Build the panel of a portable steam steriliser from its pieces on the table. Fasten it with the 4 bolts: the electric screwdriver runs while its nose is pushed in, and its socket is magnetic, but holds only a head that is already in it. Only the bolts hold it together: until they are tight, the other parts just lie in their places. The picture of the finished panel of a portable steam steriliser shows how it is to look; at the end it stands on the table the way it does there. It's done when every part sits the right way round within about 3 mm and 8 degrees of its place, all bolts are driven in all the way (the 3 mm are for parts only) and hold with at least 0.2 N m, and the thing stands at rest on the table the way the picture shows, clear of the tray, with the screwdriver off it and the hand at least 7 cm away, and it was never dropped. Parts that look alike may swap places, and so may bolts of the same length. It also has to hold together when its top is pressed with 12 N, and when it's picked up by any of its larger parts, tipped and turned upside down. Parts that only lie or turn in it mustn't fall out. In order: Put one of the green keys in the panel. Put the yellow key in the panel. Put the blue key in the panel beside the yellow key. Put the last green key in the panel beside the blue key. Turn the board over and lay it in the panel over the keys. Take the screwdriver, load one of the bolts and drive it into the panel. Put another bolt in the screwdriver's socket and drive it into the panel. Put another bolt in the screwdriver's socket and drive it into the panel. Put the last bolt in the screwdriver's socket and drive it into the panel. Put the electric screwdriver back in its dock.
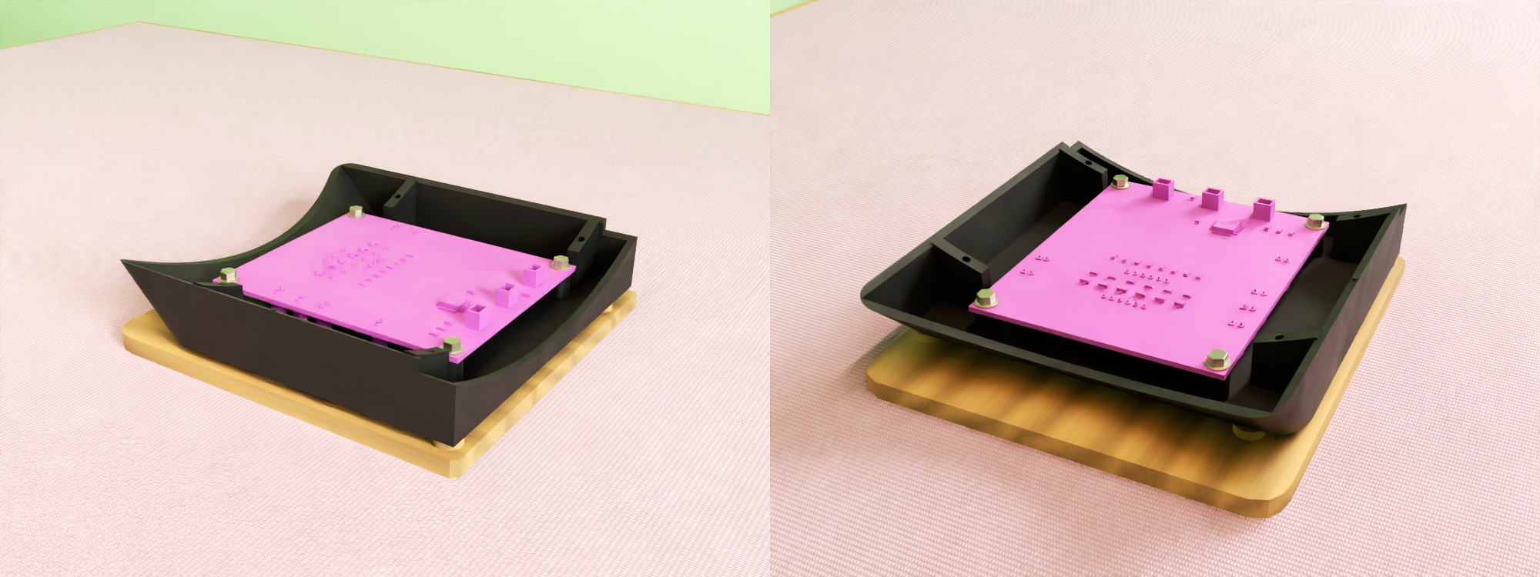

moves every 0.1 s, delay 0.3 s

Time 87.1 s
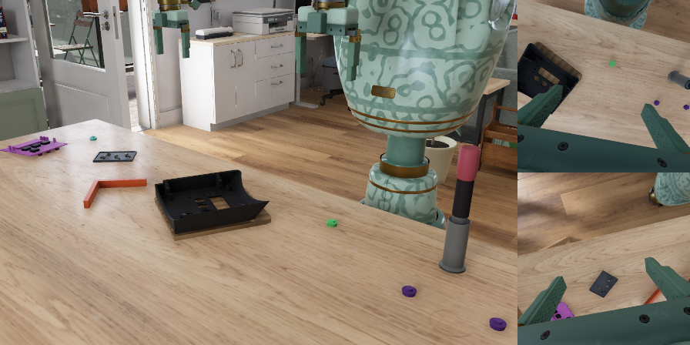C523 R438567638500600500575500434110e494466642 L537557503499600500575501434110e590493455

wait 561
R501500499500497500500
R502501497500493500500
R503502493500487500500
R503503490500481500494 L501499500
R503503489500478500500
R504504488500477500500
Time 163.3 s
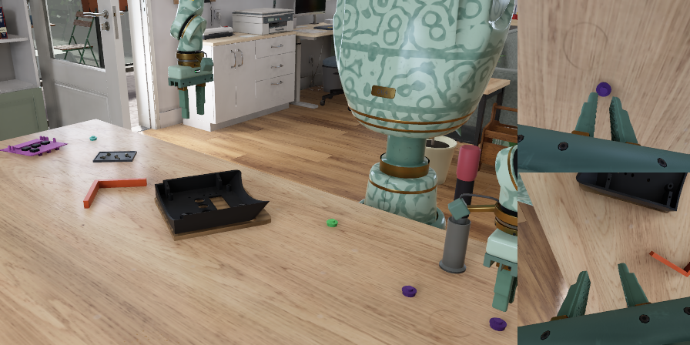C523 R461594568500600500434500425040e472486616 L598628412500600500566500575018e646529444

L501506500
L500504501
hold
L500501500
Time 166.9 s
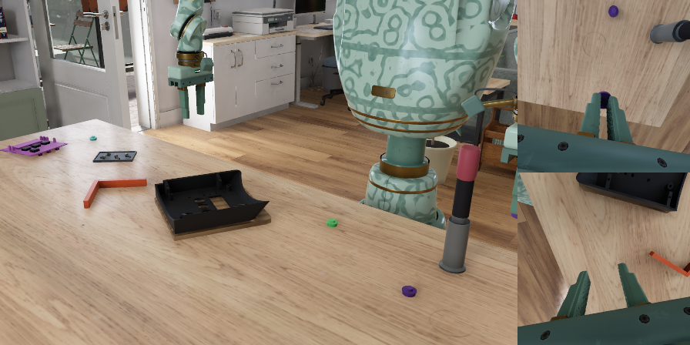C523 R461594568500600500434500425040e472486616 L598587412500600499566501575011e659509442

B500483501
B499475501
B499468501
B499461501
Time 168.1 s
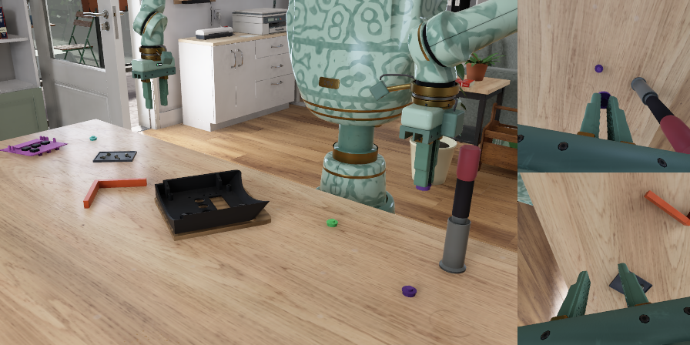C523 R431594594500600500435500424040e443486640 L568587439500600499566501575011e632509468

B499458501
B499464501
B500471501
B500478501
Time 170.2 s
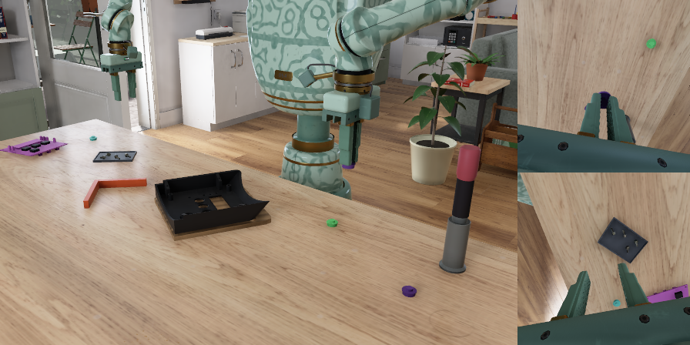C523 R406594616500600500435500424040e416486664 L544587462500600499565501576011e605509493

R500527500e497521493 L500527500e502532498
R501531501e497528496 L501530501e502535497
R500531501e497529497 L501531501e503536496
R500531500e497530497 L500532500500500500500e503537494
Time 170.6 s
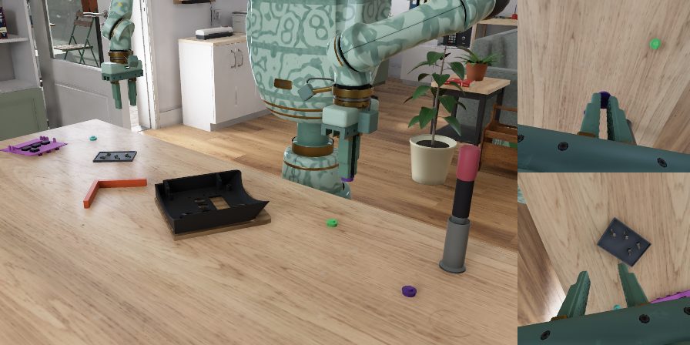C523 R406602616500600500435500424040e415491661 L544595462500600499565500576011e606518492

R500530500e497529498 L500530499e503535493
R500526500e498526499 L500526500e504531493
R500520500e499521500 L500520501e505526492
R501514501e500515500 L501514501e505520493
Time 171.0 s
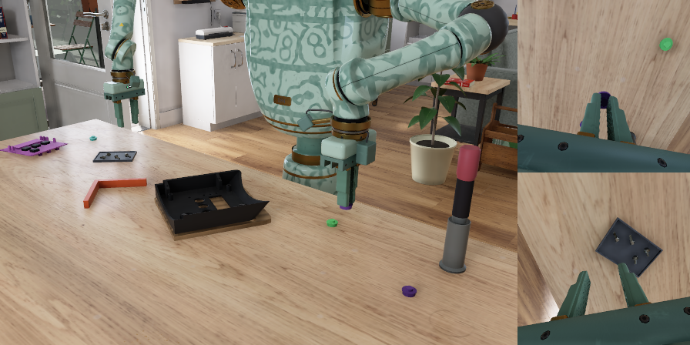C523 R406616616500600500435500424040e413504660 L544609462500600499565500576011e606534492

R501508501 L501507500e505513494
R500501500e502503500
hold
hold
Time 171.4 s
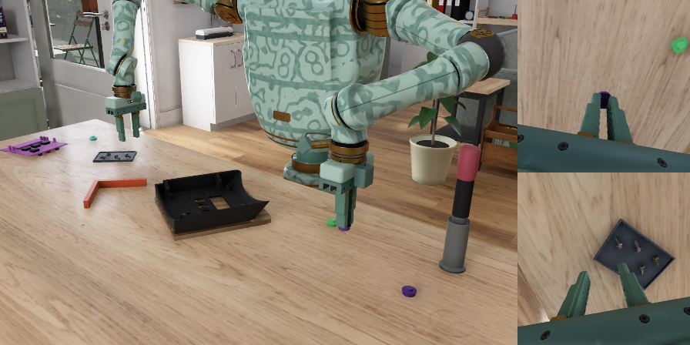C523 R406625616500600500435500424040e411513660 L544618462500600499565501576011e608545491

L500499501
hold
R500501500 L500501500
hold
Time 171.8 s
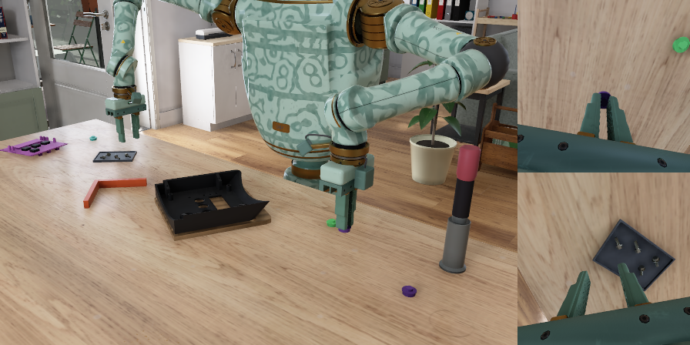C523 R406625615500600499435500424040e412514660 L544618462500600499565501576010e609548490

hold
hold
hold
hold
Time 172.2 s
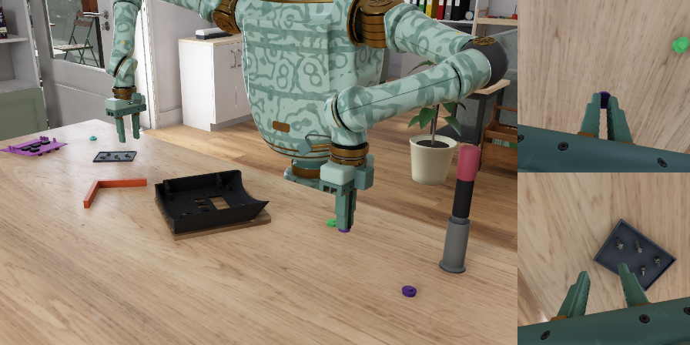C523 R406626616500600500435500424040e412514660 L544619462500600499565500576011e608548490

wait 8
R500500501 L500499501
R496499505500503500500 L495499504500499500500e496497498
R491498510500506500495 L487499508500498500500
R482498517500511500500 L476499514500497500500
R474497524500516500494 L466500520500496500500
R469497530500518500500 L459499523500495500500
R469498532500519500496 L458498524500495501500
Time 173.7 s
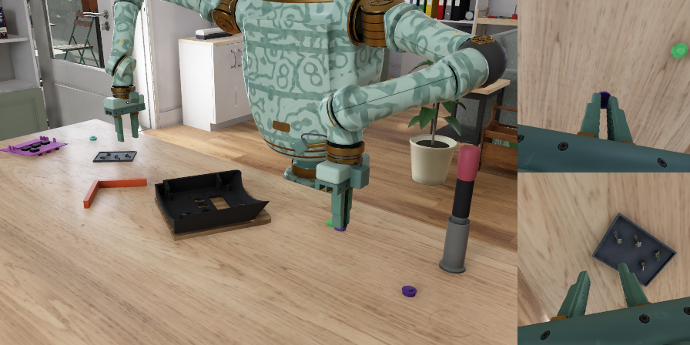C523 R404625618500600500432500427036e413514662 L541619463500600499564500577011e607547489

R467497533501520500500 L457499524500495501500
R466496532501520500496 L458499523500495500500
R465494531500520500500 L457499523500495500500
R465494530500520500500 L456499523499495501500
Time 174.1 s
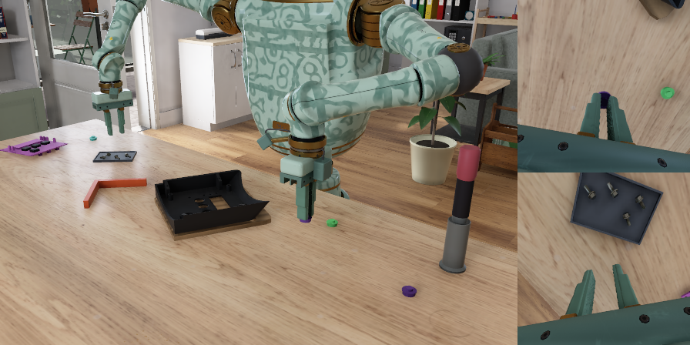C523 R391624629501600499415500447026e416516671 L524618473500600499558500581011e594550486

R468497527501518500500 L457500523500495501500
R473502524501516500496 L458501522500495501500
R481508517501511501500 L458499522500494500500
R490513510501505501500 L458497524500494500500
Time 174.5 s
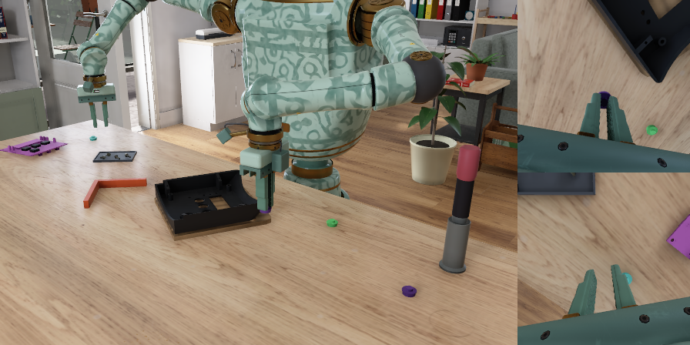C523 R375622642501600499403501476022e417519676 L505618482500600499552501586011e576554484

R496513504500502501500 L457497524500495501500
R499509501 L458499522499495501500
R501505500 L460502521499495501500
L465506518500496501500
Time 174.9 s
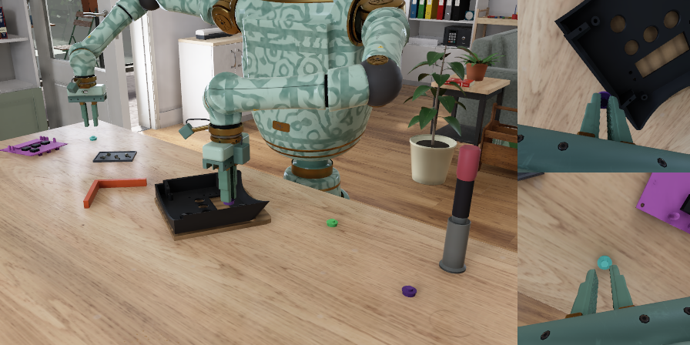C523 R366626650501600500400501493018e416526677 L485618492501600500544500590011e557556487

L477512511
L490518504500499501500
L497517500
L500510499
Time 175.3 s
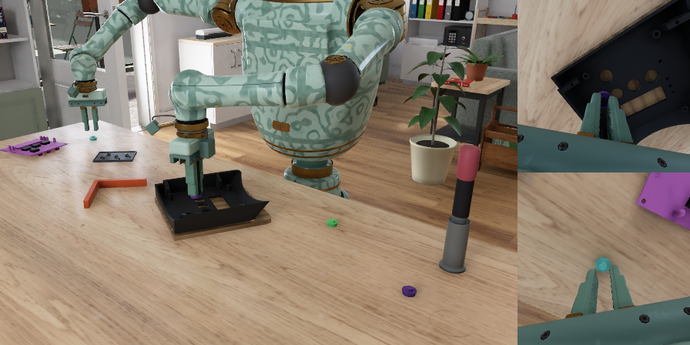C523 R366628650500600499400500493018e416528677 L468619501501600499537500593011e539557495

L500504500e500506503
hold
hold
hold
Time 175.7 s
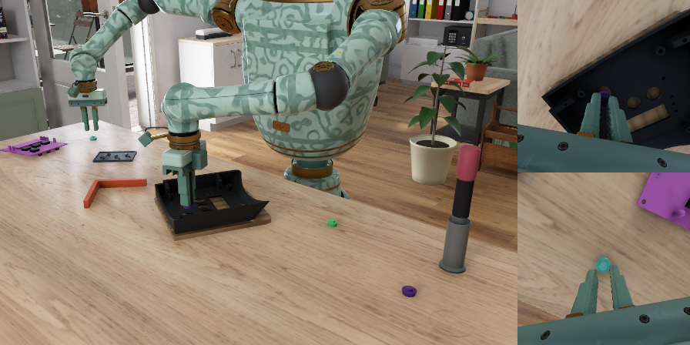C523 R366628650500600499400500493018e416528677 L465626502500600499536501593011e537560498

hold
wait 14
L501501500
L501502500
L501504500
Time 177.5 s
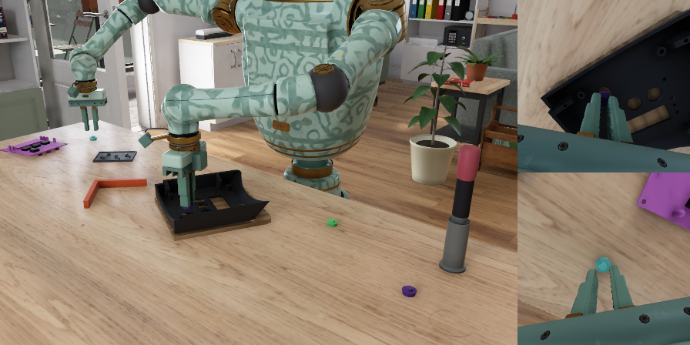C523 R366628650500600499400500493018e416528676 L465626502500600499536501593011e537561498

L501507501
L501509501
L501507500
L501506500
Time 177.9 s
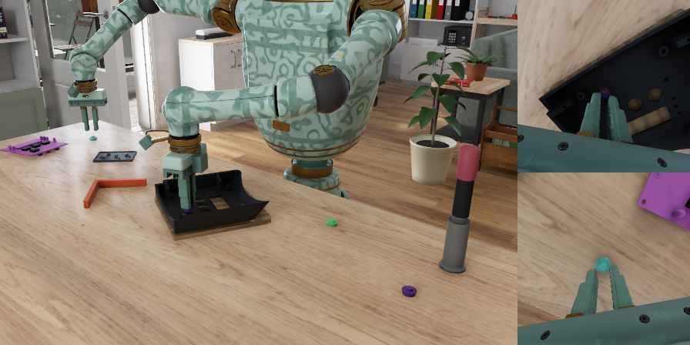C523 R366628650500600499400500493018e416528676 L465628502500600499536501593011e537562499

L501505500
L501503500
L501502500
hold
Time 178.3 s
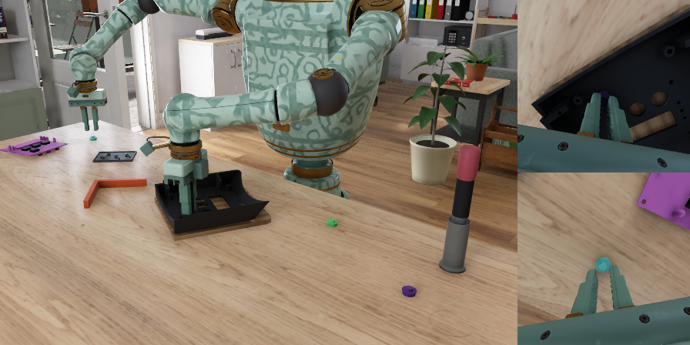C523 R366628650500600499400500493018e416528676 L465631502500600499536501593011e537564499

hold
L501500500
hold
hold
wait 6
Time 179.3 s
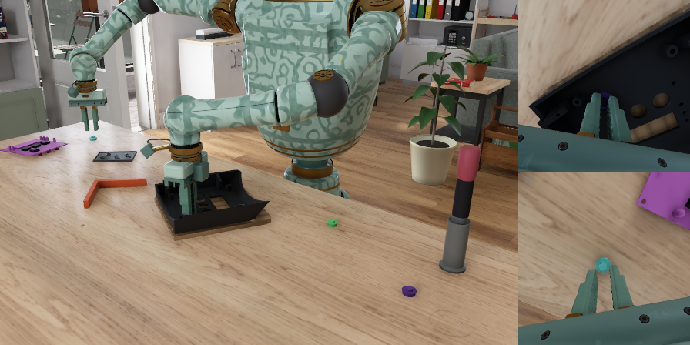C523 R366628650500600499400500493018e416528676 L465632502500600499536501593011e537564500

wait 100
L501499500500500500514
L501499500500500500508
hold
hold
R500500500 L500498500
R500503499 L500493500
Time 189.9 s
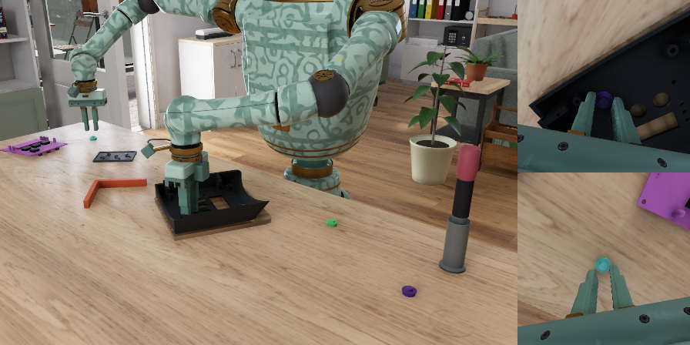C523 R366628650500600499400500493018e416528676 L466632502500600499536501593018e537564499

R500505499 L501486500
R501508500 L504476500
R501510500500500500500 L508470500500501500500
R501510500 L518471499500502499500
